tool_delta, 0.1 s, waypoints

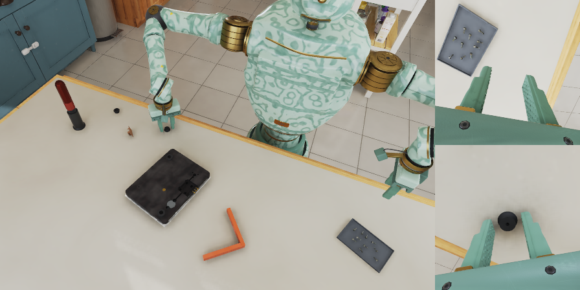R -165 894 809, 0 100 0, -93 0 -38, 35. L 528 730 447, 0 100 0, 46 0 89, 41. Base. Camera 1671, 3 78 63, 100 -4 0

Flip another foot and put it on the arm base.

R500500499500500500494 L500500500499501499500 B500501500
